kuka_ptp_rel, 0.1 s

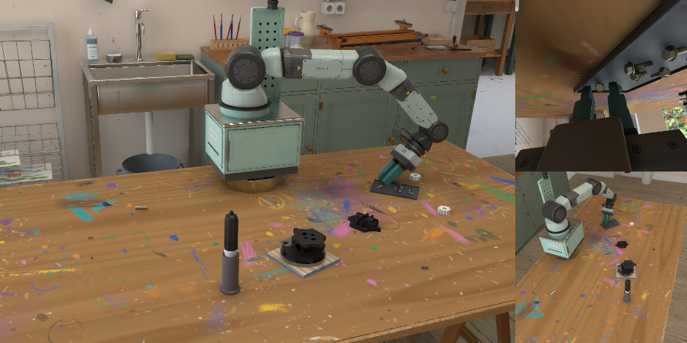R joints -71 82 8 55 -15 87 -4, 152 409 23, -5 -69 -72, 100 -7 0, 21. Camera 1626 -619 775, -86 34 -39, 35 94 4

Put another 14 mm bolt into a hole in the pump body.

GRIP(16.5)
